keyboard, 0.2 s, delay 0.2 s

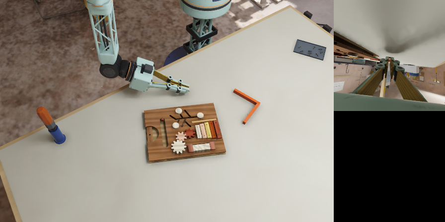R 62 1065 827, 92 38 -8, 8 0 100, 5. Base. Camera 1103, -1 83 55, 100 1 0

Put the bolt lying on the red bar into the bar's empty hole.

> d11 r8 s16 i4 e2 j7 x5
